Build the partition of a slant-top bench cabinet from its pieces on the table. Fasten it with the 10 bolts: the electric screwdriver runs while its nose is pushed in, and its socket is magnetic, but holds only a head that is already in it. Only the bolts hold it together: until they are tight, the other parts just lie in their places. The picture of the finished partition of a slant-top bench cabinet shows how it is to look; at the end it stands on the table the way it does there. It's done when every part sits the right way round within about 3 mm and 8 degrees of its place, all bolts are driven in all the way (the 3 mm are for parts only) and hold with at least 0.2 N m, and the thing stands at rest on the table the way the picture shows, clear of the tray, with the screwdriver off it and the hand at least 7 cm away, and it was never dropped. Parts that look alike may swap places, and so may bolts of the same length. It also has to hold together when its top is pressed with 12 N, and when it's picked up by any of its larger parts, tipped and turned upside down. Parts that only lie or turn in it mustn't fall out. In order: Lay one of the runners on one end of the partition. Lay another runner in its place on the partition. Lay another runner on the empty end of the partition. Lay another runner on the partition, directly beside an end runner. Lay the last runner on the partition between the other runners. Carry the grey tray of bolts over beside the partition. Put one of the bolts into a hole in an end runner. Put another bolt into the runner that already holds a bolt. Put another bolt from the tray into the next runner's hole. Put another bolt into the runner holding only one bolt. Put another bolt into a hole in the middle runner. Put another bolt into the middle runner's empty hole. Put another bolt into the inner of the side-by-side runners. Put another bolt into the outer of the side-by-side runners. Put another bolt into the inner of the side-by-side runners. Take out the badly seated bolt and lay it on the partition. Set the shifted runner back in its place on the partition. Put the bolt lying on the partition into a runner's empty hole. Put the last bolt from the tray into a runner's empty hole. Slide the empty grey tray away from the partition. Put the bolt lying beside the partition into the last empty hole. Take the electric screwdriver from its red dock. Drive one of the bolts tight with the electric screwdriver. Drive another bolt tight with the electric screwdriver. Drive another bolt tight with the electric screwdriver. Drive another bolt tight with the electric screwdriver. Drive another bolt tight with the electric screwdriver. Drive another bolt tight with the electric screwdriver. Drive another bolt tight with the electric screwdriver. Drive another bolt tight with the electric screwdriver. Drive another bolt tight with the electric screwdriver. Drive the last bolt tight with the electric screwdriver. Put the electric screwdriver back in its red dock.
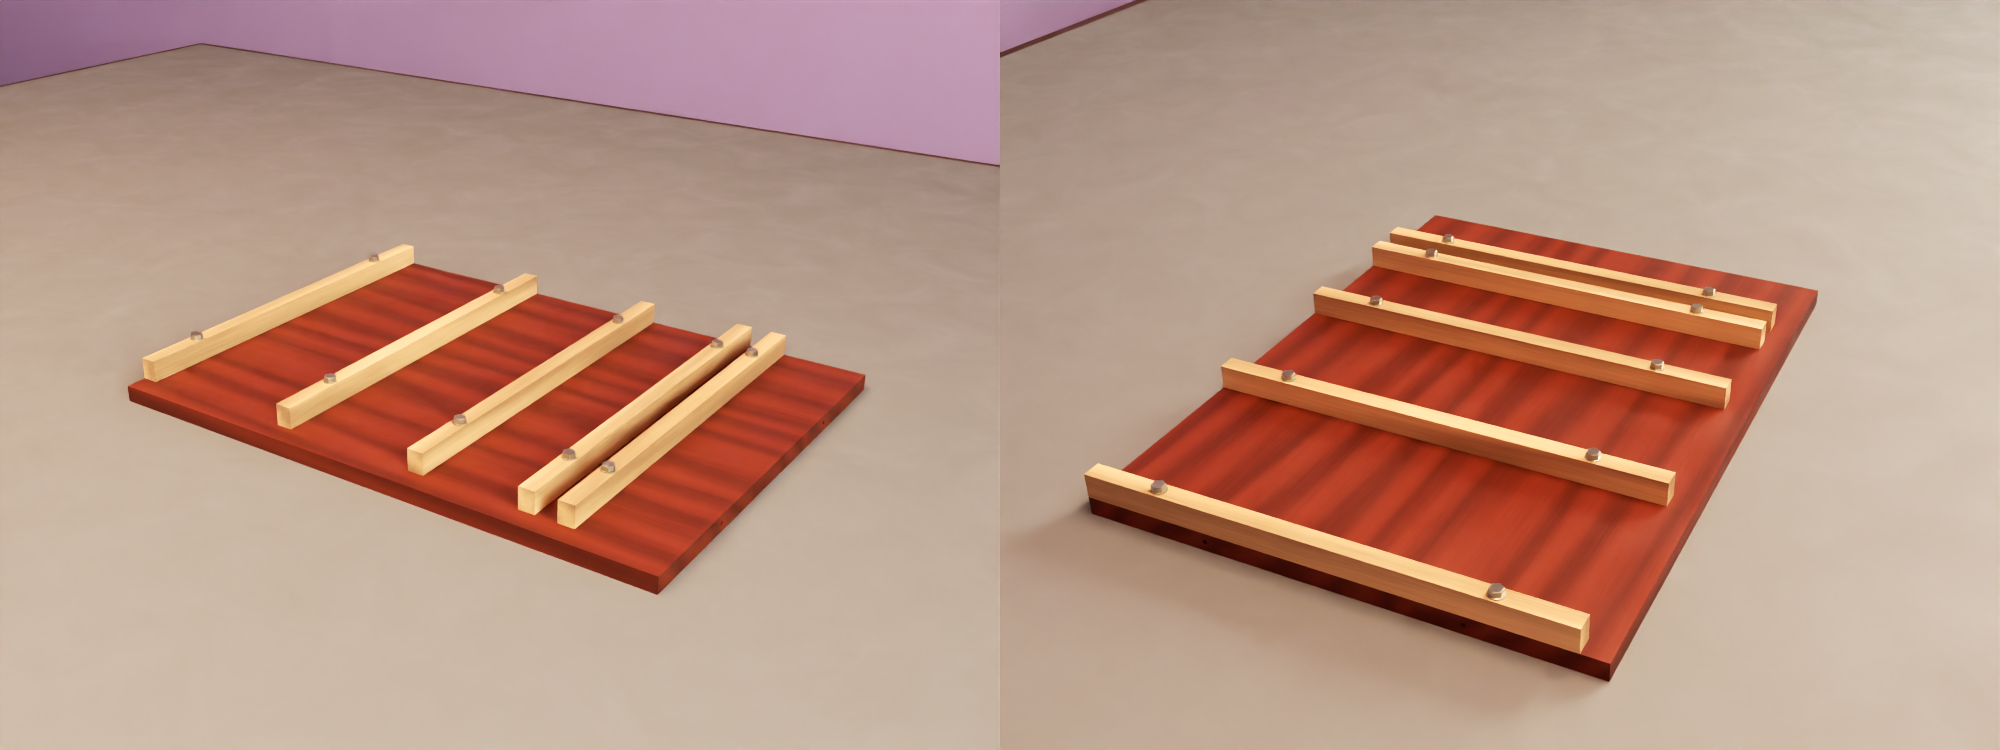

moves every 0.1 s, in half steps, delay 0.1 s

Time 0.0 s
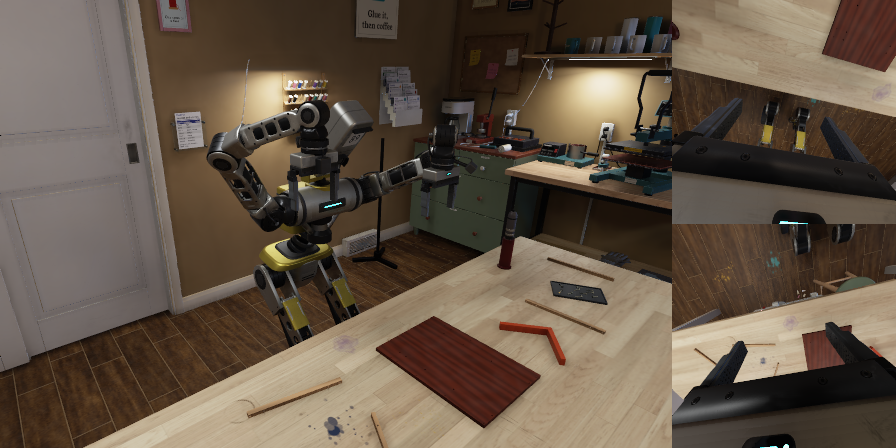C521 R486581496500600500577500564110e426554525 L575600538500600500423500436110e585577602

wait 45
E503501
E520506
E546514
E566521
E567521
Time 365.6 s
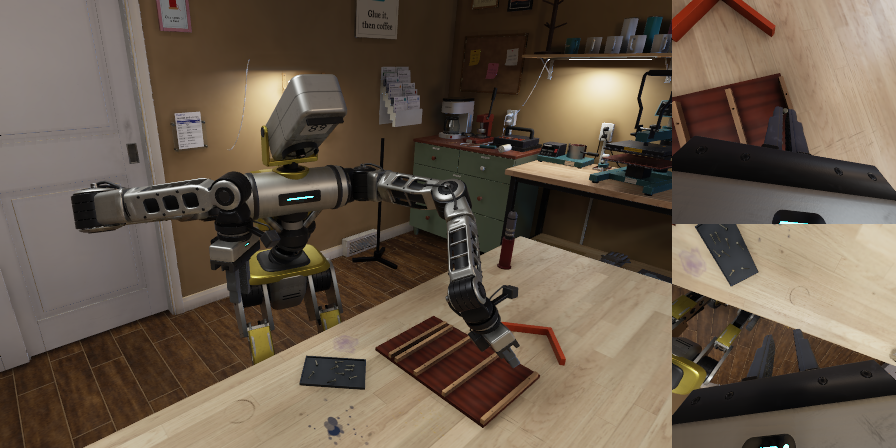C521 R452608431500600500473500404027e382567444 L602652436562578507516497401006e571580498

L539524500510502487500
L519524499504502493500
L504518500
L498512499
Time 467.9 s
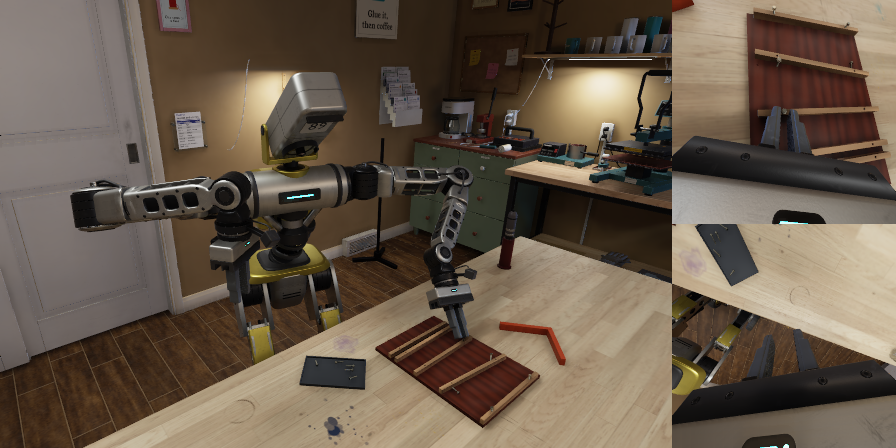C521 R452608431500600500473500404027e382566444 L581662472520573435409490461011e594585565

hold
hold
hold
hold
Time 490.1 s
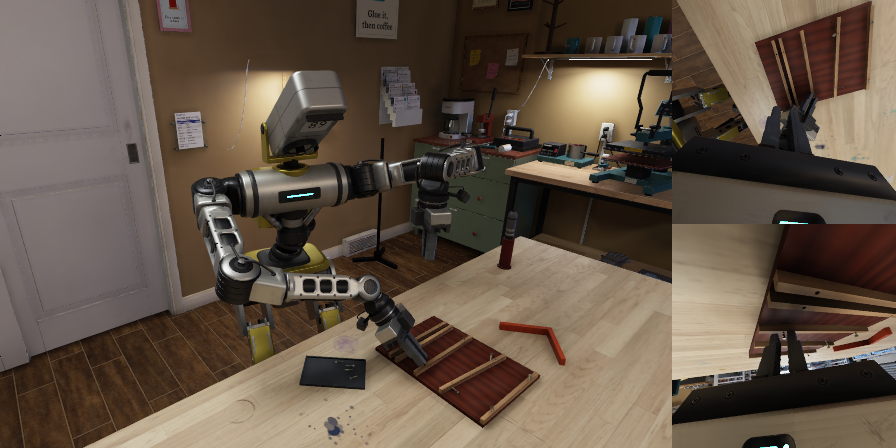C521 R551660448563573475537500593011e448604443 L555607476500600500516500401011e591562537

R498466499503502499500
R490464497513510498500
R480468495525518493500
R466482492540530491500
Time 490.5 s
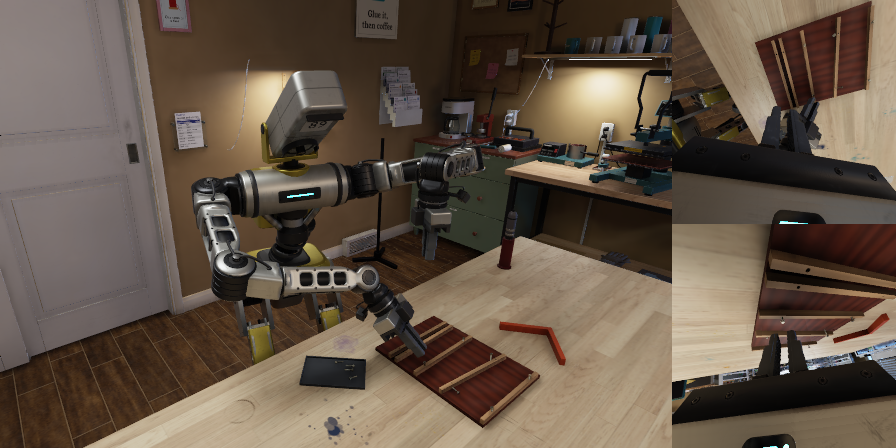C521 R549654448563574477541493591011e446602442 L555607476500600500516500401011e591562537

R456496493556540491500
R447504493565548491500
R441506490568552493504
R441508487569554496500
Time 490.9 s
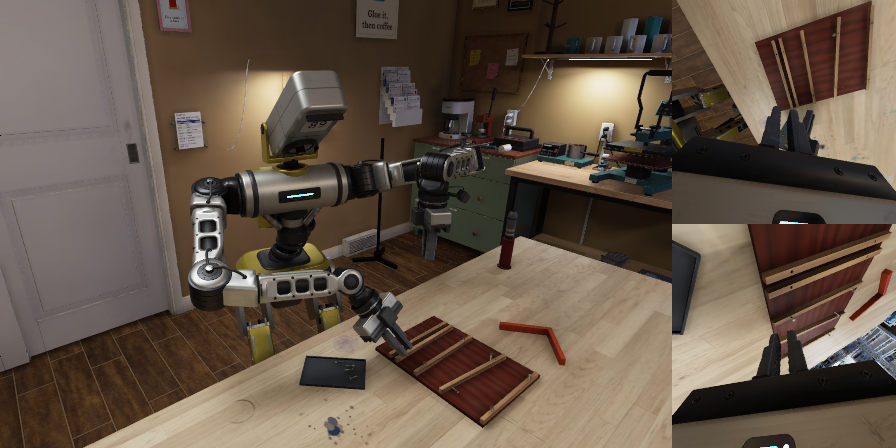C521 R539652446563577489565456562011e435606439 L555607476500600500516500401011e591562537

R442506485568556498500
R443504486569556500500
R442502488569554505500
R441504487567554508500
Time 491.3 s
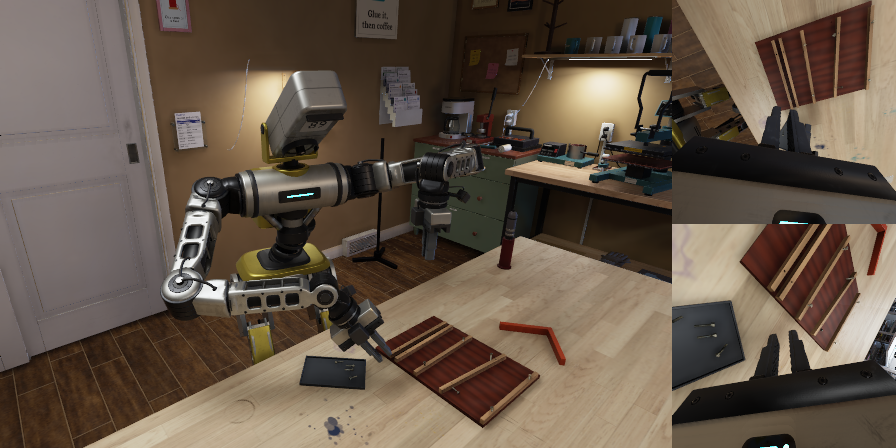C521 R524653443562579506579439493015e418613440 L555607476500600500516500401011e591562537

R439506486567556511500
R441506487566556513503
R442504485566554517500
R445502487561550519494
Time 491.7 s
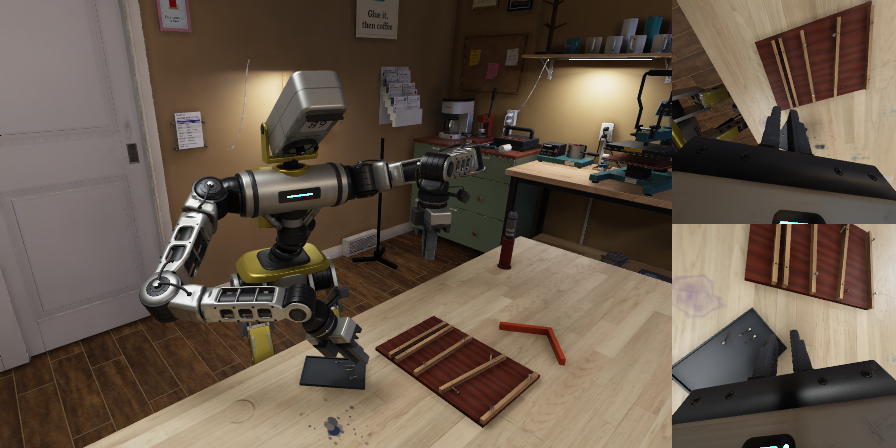C521 R511654439559578520568465436018e408615442 L555607476500600500516500401011e591562537

R448502491556546518500
R460502493544536516500
R474504492528524511500
R489502496515512506500
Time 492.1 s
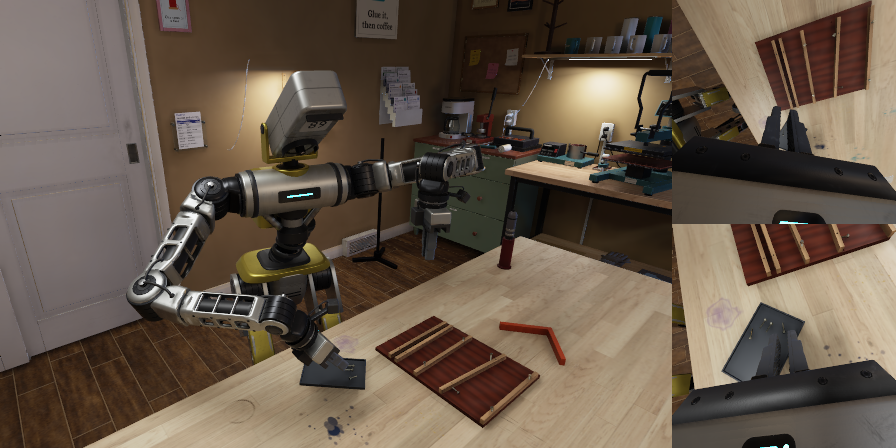C521 R503654438557576529550496414012e403615443 L555607476500600500516500401011e591562537

hold
R500500500
hold
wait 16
R503504502
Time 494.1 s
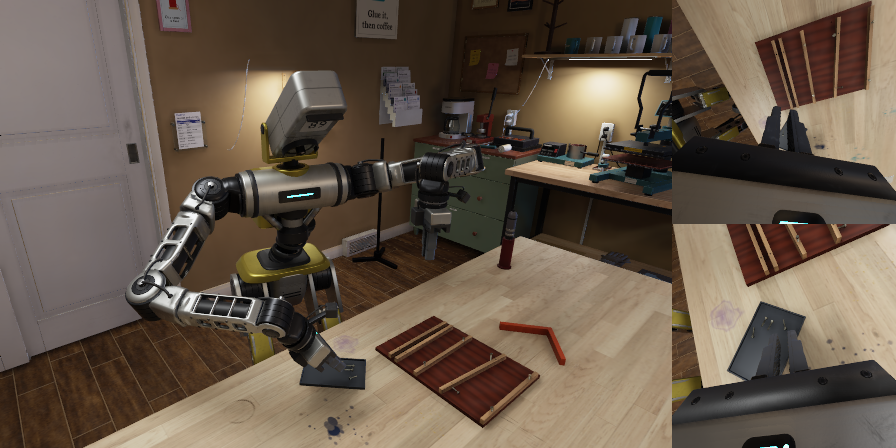C521 R502655437557576531547500412012e402614443 L555607476500600500516500401011e591562537

R507510504
R510518506500498500500
R515524506500496500500
R518528508500496500500
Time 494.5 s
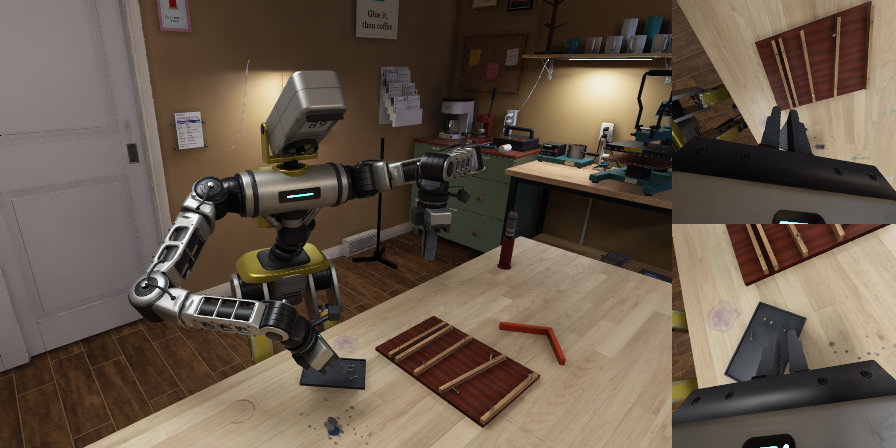C521 R504658438556576532549500413012e405616443 L555607476500600500516500401011e591562537

R517530510500496500500
R516526509
R514522508500498500500
R512518507
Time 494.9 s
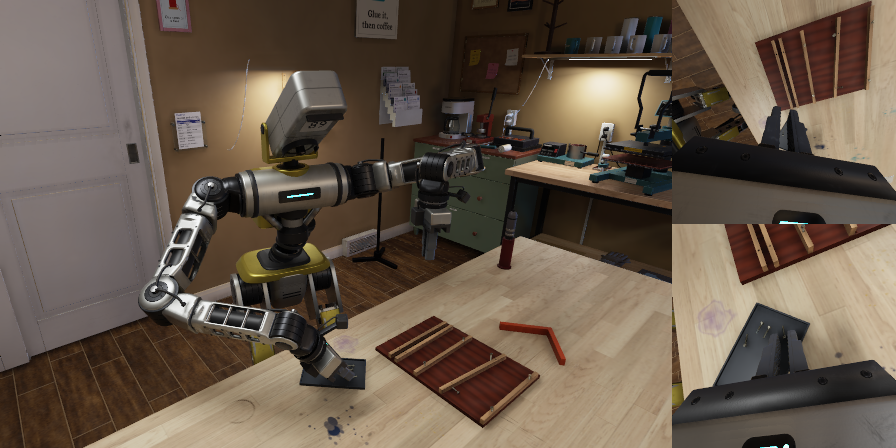C521 R508664440556576533551500414012e408619444 L555607476500600500516500401011e591562537

R509512505
R507508504
hold
R502502501
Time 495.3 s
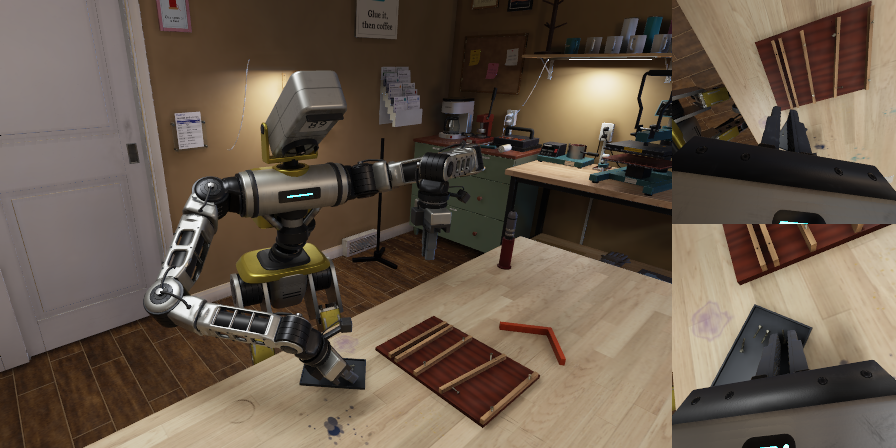C521 R509666441556576533551500414012e410620445 L555607476500600500516500401011e591562537

R500502500500500500488
hold
hold
hold
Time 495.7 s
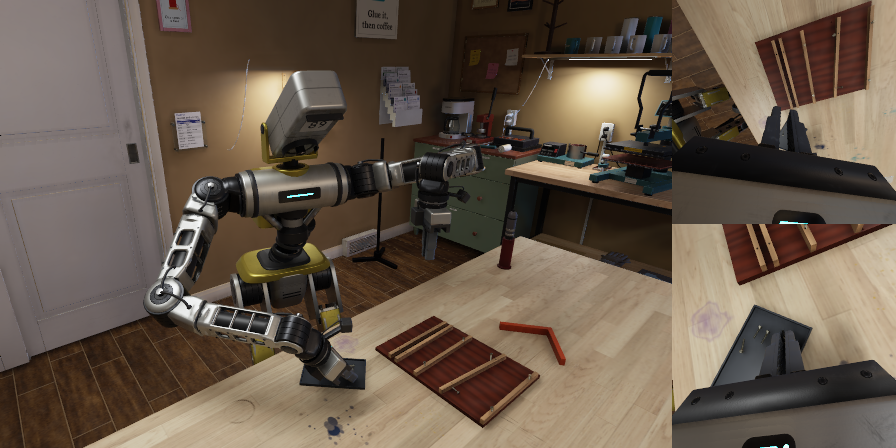C521 R509666441556576533551500414006e410620445 L555607476500600500516500401011e591562537

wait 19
R502500501
R502492501
R501482503498498499500
R502468504497496498500
R508462507490492497500
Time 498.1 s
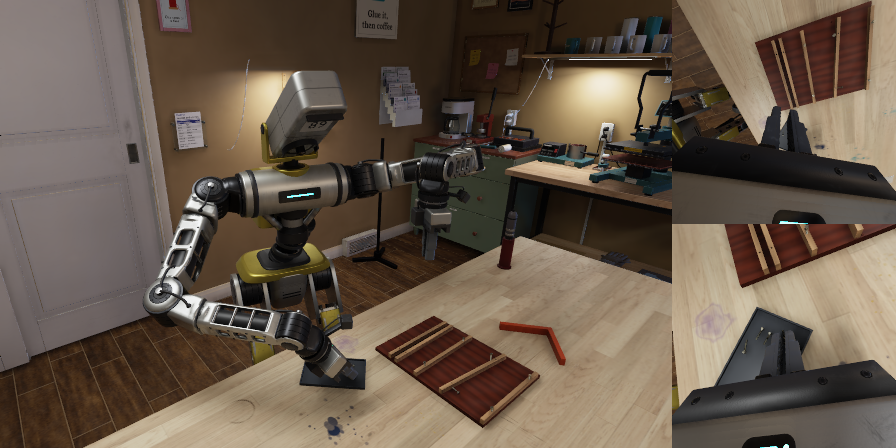C521 R510662442556576533552499415006e410618444 L555607476500600500516500401011e591562537

R513464510478480490500
R519472515466466483500
R529480519453452478500
R536488518441442473500
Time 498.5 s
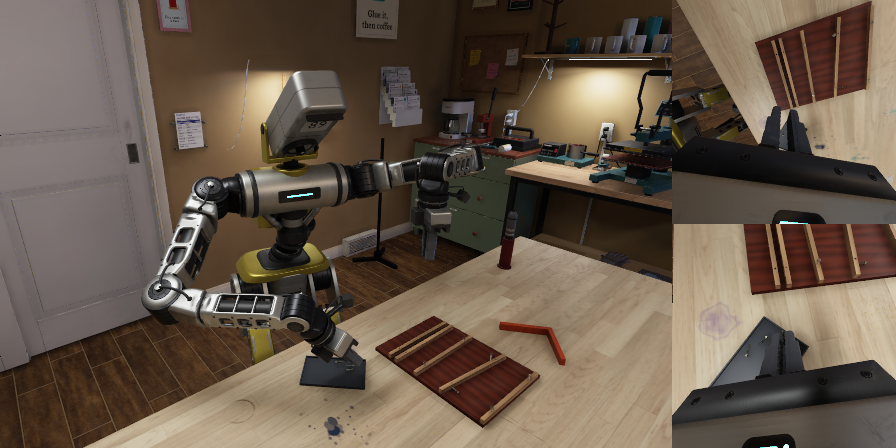C521 R513656444557577528566478428006e410617443 L555607476500600500516500401011e591562537

R538492517437440473500
R538492517435440477500
R539492520434438478500
R539492520432438482500
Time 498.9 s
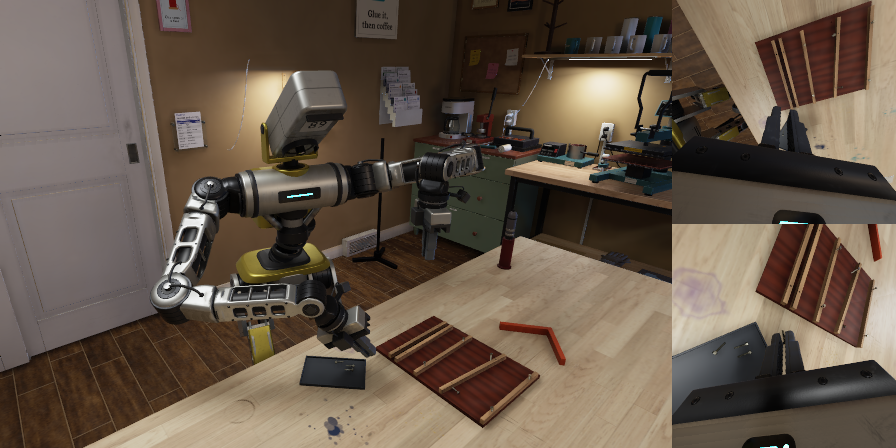C521 R521654448561577518579441483006e415616442 L555607476500600500516500401011e591562537

R540494523431438484500
R540494523432438486500
R541494521431438488500
R539492520430438490500
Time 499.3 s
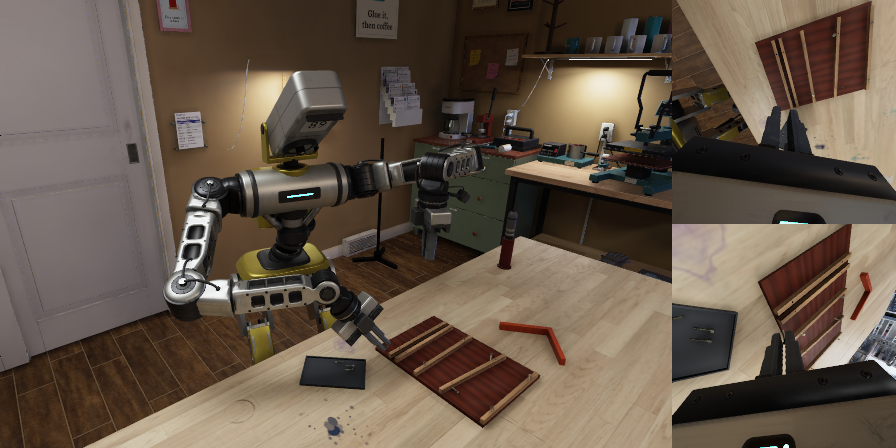C521 R530653453564576507564442551006e422613440 L555607476500600500516500401011e591562537

R539492520430440494500
R537494519433444496500
R534500517441450498500
R526508515452460500500
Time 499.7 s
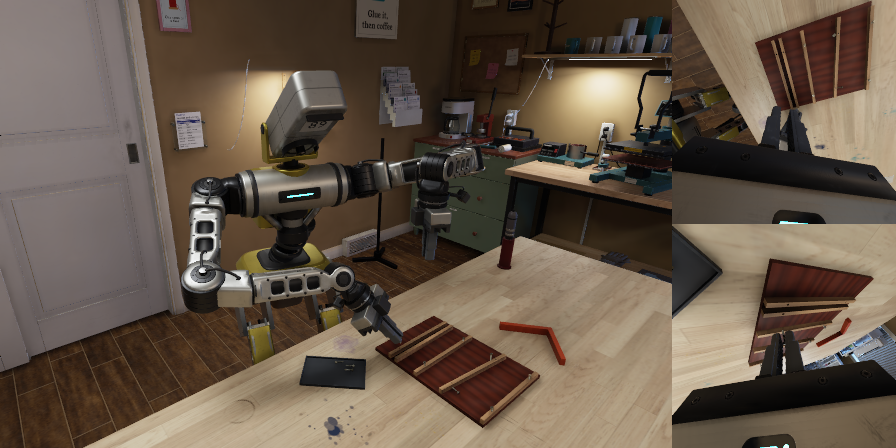C521 R539652458567574496524483596006e434606439 L555607476500600500516500401011e591562537

R517516510468474500500
R510522506482486499500
R505520503
R499514502
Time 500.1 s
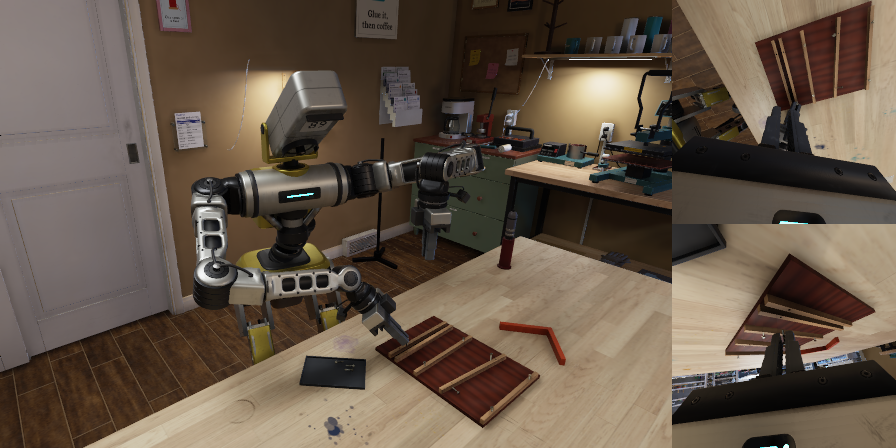C521 R542656459568573493511500599006e437605440 L555607476500600500516500401011e591562537

hold
R500502500
hold
hold
hold
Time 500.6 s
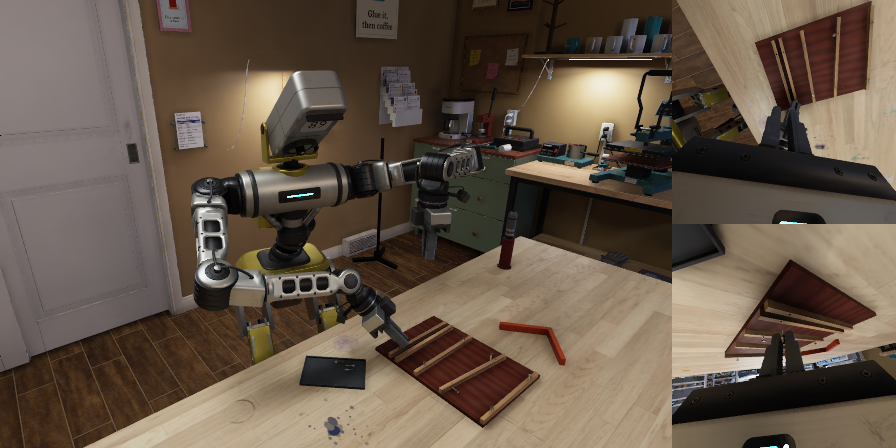C521 R542657460568573493511499599006e437606440 L555607476500600500516500401011e591562537

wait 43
R500502500
R500504500
R499508502
R499512502
R497512501
